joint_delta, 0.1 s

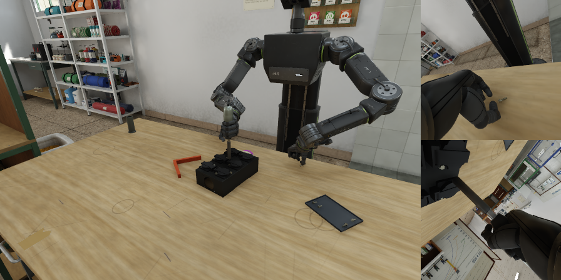R joints 39 19 -51 89 -11 -33 -42, 674 -42 217, 96 -26 -10, 24 96 -16, 0, tips 30 53 86, 16 30 59, 5 26 63, -7 23 60, -18 23 58. L joints 52 45 -84 90 102 -75 -96, 374 170 22, -6 4 -100, 69 72 -1, 4, tips 15 -27 90, 15 -52 92, 5 -37 62, -9 -34 56, -18 -33 50. Torso joints 751. Base. Camera 1338 426 577, -72 -55 -42, -59 81 -5

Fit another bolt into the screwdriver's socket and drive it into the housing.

R501501499501503498500500t499502499i500508487m500512483r498515485l499512478 L509500476494509513486499t500500500i500501500m500500500r500500499l500500499 T501 B500500500
